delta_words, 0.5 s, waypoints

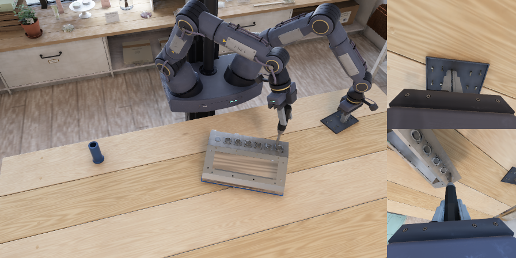R 320 825 785, 28 93 -25, 66 0 75, 28. L 679 1077 1018, 0 100 0, -84 0 -55, 2. Base. Camera 1092, 0 75 67, 100 1 0

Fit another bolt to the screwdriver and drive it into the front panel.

R left 1 up 31 away 1 tipaway 0 close 28 L right 1 up 14 tipaway 0 close 1 B500500500
